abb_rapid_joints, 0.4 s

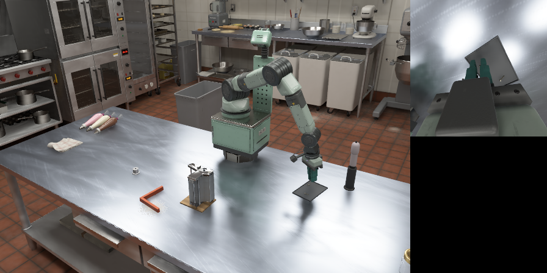R joints -62 58 18 103 -24 19 -51, 89 447 42, -12 8 -99, 57 82 0, 11. Camera 1507 891 947, -72 -54 -43, -59 81 -4
MoveAbsJ [-62.0,57.9,18.4,103.3,-24.1,19.4,-50.8], vmax, fine, tool0;
g_MoveTo 11.4;

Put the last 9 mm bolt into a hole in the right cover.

MoveAbsJ [-61.2,60.2,18.5,102.5,-26.1,18.8,-53.4], vmax, fine, tool0;
